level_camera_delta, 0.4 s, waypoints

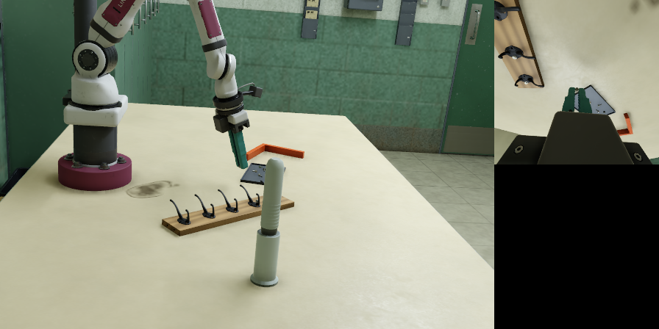R 20 425 1338, 25 95 18, -56 0 83, 6. Camera 1252, 2 31 95, 100 -8 0

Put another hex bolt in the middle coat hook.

R493494416469493542494
